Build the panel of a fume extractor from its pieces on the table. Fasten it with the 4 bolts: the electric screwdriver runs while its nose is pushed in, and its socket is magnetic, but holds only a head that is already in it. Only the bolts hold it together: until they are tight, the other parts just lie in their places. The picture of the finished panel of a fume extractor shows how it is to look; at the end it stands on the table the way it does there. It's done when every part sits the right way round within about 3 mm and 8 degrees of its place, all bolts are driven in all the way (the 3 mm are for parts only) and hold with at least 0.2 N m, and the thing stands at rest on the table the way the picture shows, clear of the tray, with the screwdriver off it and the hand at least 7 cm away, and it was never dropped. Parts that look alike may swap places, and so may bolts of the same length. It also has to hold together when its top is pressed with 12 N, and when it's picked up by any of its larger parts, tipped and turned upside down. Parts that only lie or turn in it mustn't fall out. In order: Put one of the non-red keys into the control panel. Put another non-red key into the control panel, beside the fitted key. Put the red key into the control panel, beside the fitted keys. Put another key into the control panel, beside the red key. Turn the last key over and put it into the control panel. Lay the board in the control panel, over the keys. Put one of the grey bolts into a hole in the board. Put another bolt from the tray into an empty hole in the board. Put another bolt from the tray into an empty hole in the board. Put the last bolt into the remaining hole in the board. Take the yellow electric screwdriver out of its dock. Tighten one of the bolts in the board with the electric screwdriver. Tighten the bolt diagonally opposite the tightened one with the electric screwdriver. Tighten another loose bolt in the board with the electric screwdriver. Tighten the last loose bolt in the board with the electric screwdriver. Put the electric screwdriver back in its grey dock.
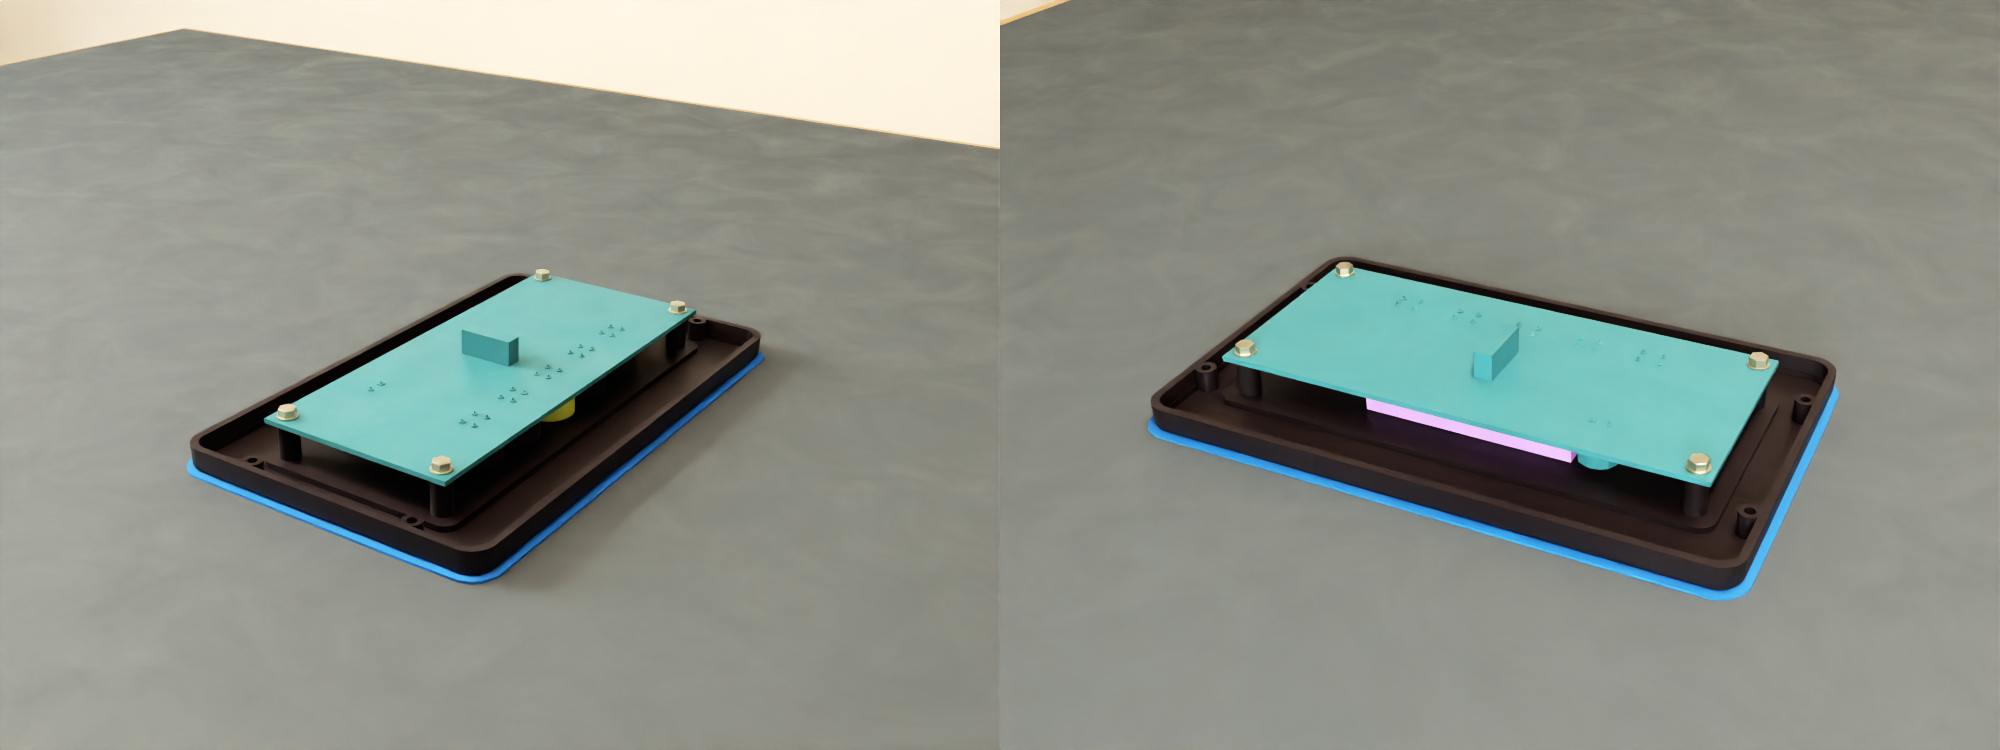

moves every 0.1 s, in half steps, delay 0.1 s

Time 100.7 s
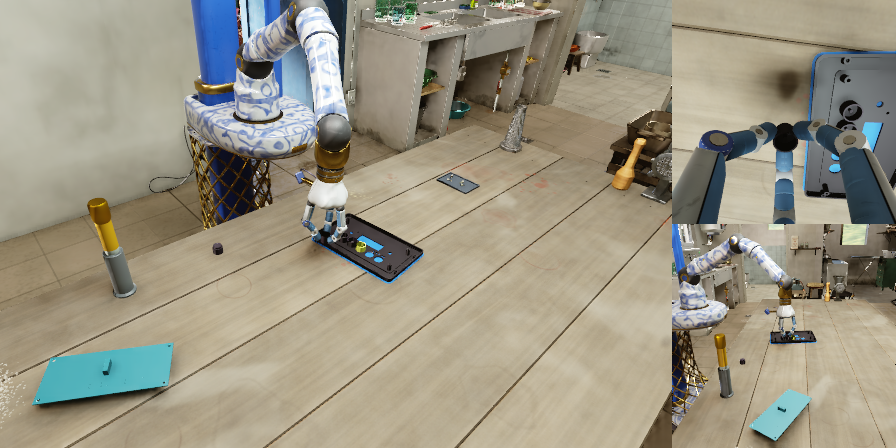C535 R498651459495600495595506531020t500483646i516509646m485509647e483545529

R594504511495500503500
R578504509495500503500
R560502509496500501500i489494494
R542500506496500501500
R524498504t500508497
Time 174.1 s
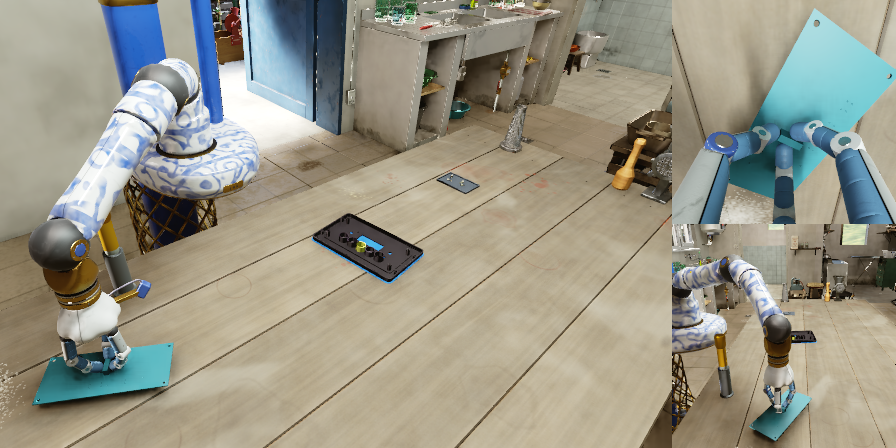C535 R401659373501600499519499402012t500487647i513508647m488507647e419565446

Rt500501500i495497500m505497500
Rt500500499i497499500m501499499
Rt500506497i495498497m505497496
Rt500509496i493497495m508496495
hold
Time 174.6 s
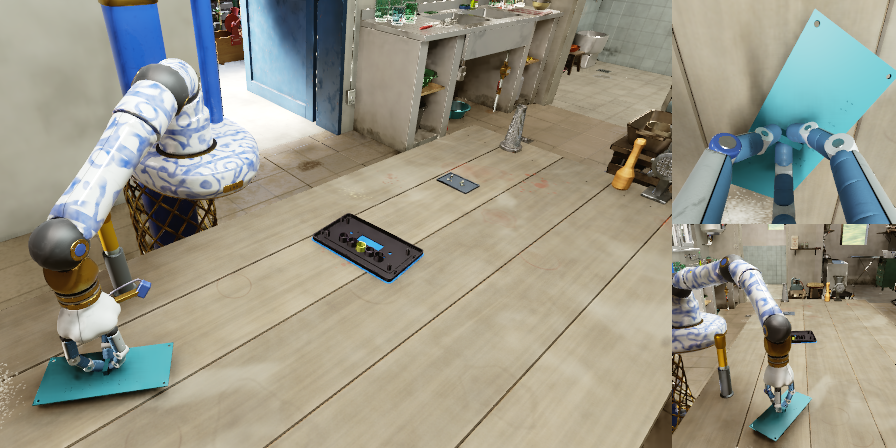C535 R401659373500600499519499402007t500489647i510506647m490506647e419565446

Ri493496496m508495496
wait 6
Rt500506498
hold
Ri493495496
hold
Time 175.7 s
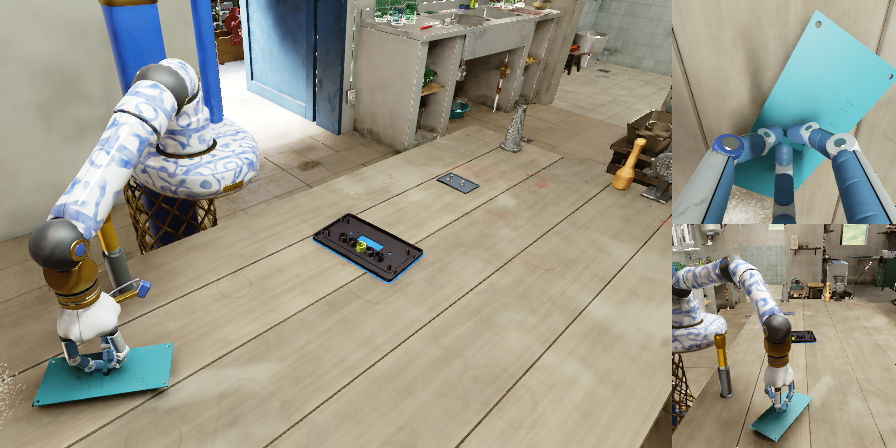C535 R401659373500600499519499402006t500491647i510506646m490506647e419565446

Rt500506497
hold
Rm508496496
Rt500507496i492495495m510495494
R500496498t500508495i489494494m512493493
R500492500
R498482501t500508496
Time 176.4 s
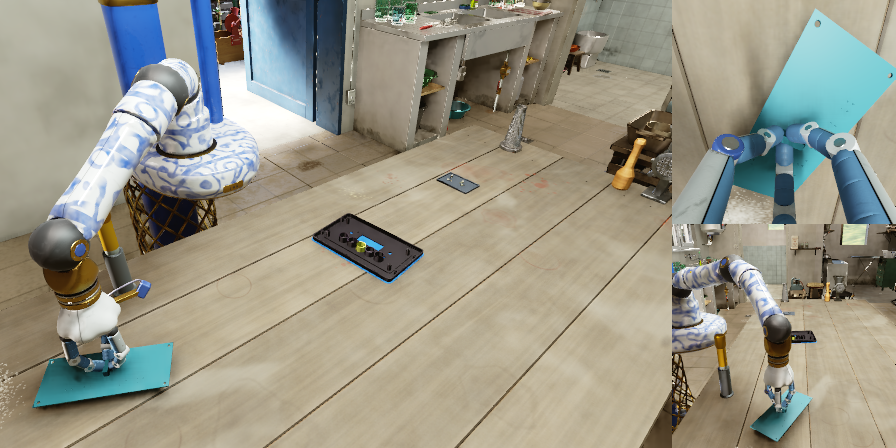C535 R401659372501600499519499402005t500491646i510505646m491506647e419565446

R500474502
R505466503
R514466510502502500500
R527470523502506500500
R543478536500510500500i489495494
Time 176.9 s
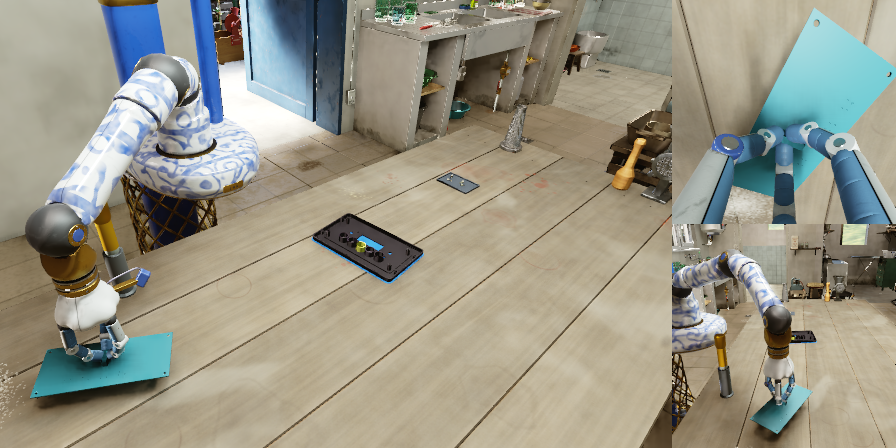C535 R403652374500600500519500402005t500491646i510505646m491506647e420560448

R559488546500514500500
R567496552500516500500
R570500557502516500500e560470542
R574500560502516500500
R572498559502516500500
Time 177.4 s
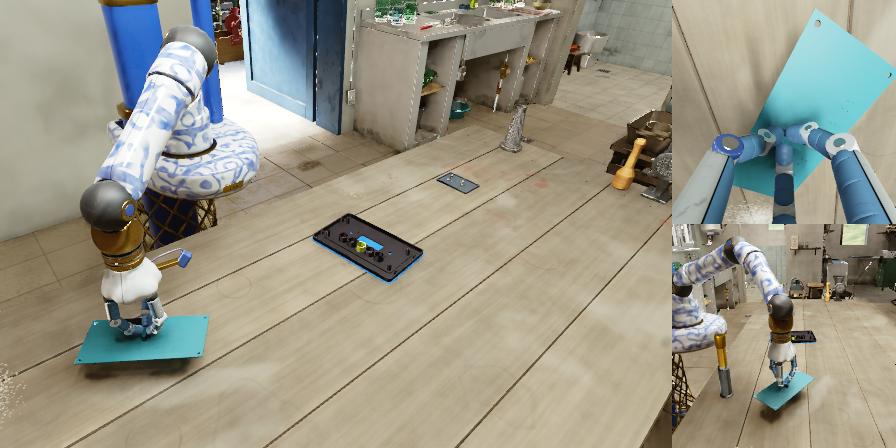C535 R418650386500600499506499400005t500491646i510505646m491506647e433550457

R572494559500516498500
R572494559500516498500
R575496562502516500500e549482552
R573498562502516500500i488495494
R572498559502518500500
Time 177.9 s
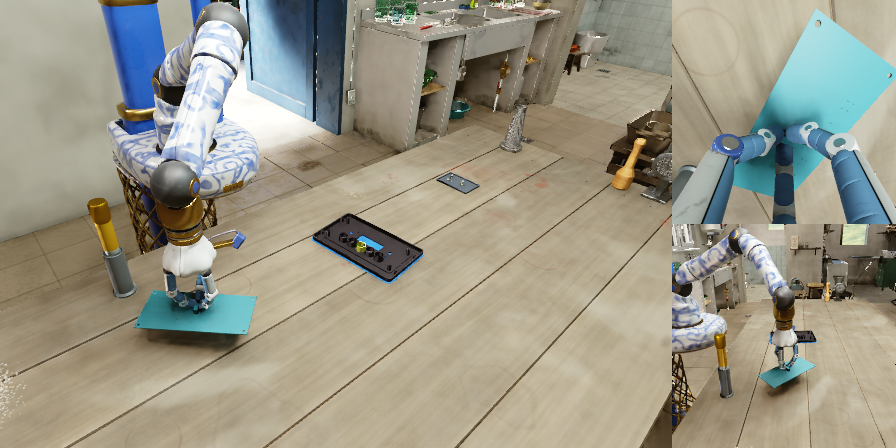C535 R437649402500600499491499400004t500491646i510505646m491506647e446542470

R570500557502518500500
R574504558500516500500
R576502558500516500500
R574498558500516500500e536498552
R570498557502516499500
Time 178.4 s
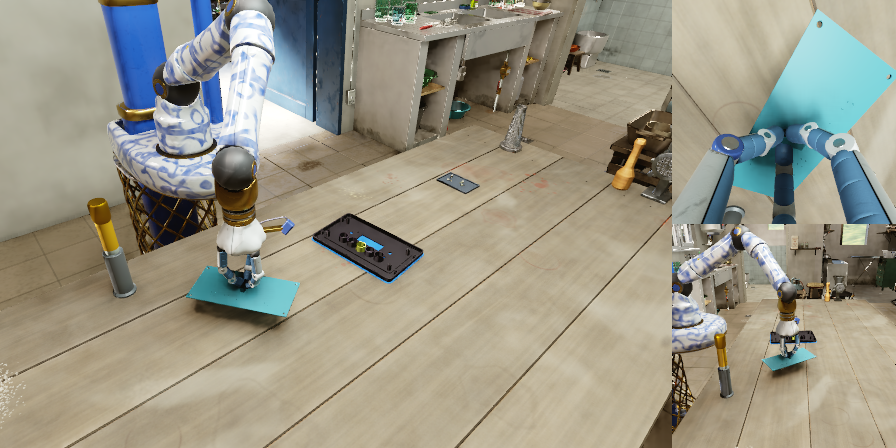C535 R457650418500600499475499403004t500491646i510505646m491505647e456539484

R572500559502516499500m512494493
R572500557500516500500
R574502558500516500500e531508555
R572502557500516500500
R570502557500516500500
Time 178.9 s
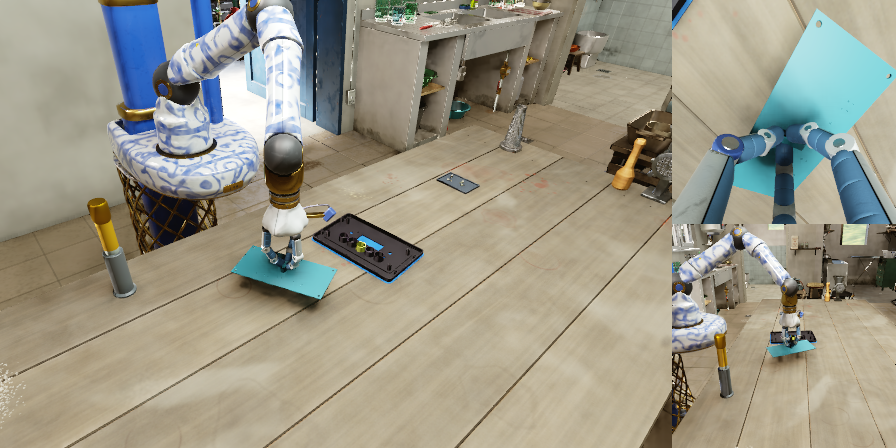C535 R477650434500600500461500408004t500492646i510505646m491506647e464539499

R570500557500516498500
R574498558502518499500
R574498558502518500500t500507497i488495493
R572502557500516500500e522520551
R572502557500516500500
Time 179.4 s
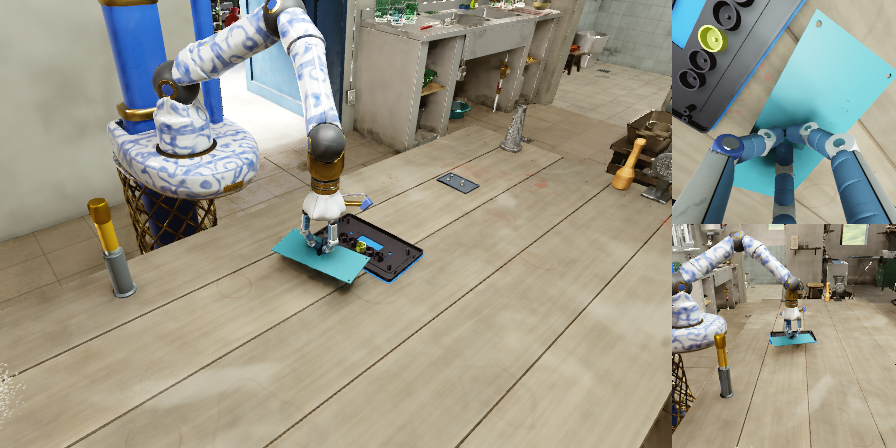C535 R496650449500600501446500416004t500492646i510505646m491506647e470542511

R571500555500516500500
R562498547500514498500
R552498538500512498500
R538500530500508500500
R524500520500506500500
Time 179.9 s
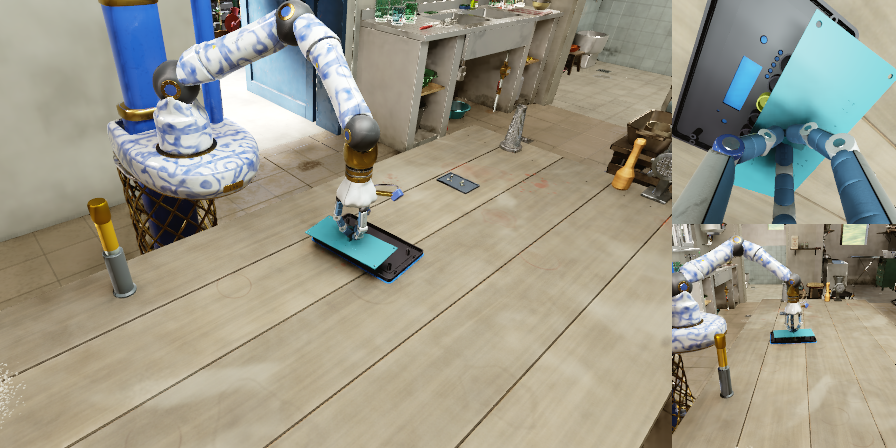C535 R512650461500600500436500423004t500492647i510505646m491506647e474548521

R512498509i488496493
hold
Rm513494493
hold
hold
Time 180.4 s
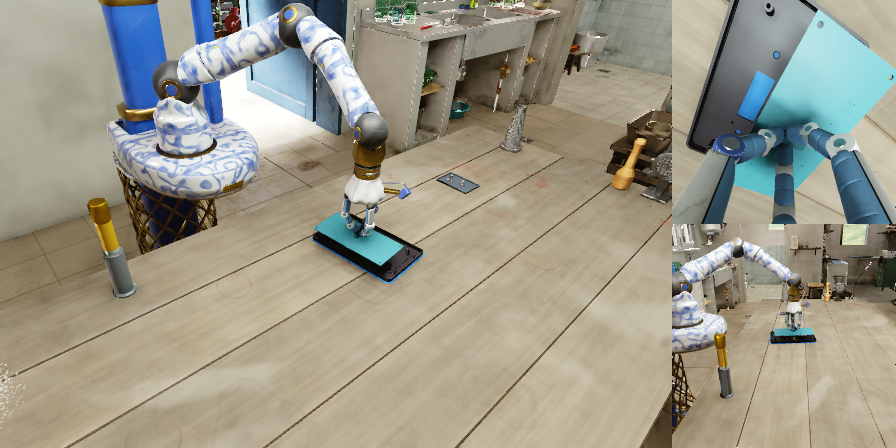C535 R517651465500600500433500425004t500492646i510506646m491506647e475549523

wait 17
Rm513493492
hold
hold
hold
hold
hold
hold
hold
hold
hold
hold
hold
hold
hold
hold
Rt500506497
Rm514494492
hold
hold
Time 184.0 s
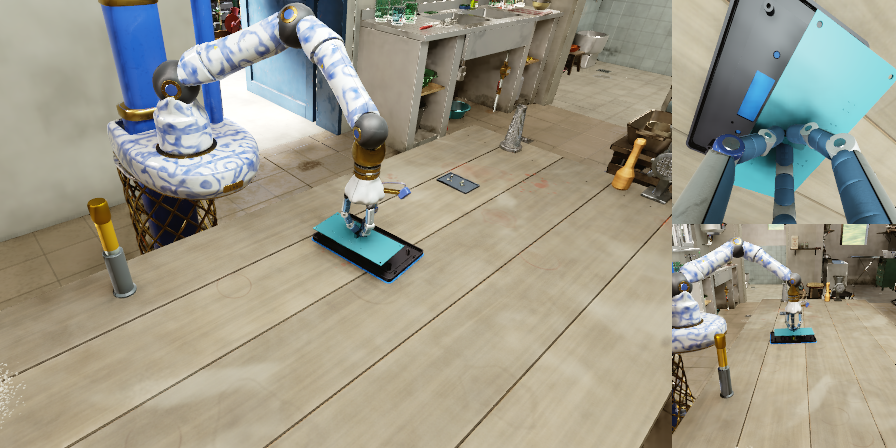C535 R517650465500600500433500425004t500492646i510506646m491506647e475549523

hold
R500500502
R502500507
R507502512498500501500i487496493m513493492
R514504518497500503500
R519504523497500503500
